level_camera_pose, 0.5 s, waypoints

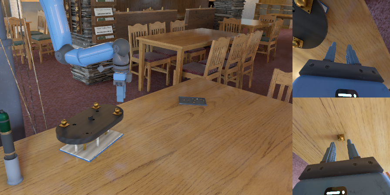R -534 503 498, 1 100 0, 49 -1 -87, 38. L -97 456 1096, 0 100 -1, 11 1 99, 34. Base. Camera 573, 1 38 92, 100 -3 0
R366626374501600500549499413038 L476614524500600499511501599034 B500500500

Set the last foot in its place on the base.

R366627374501600501548500412038
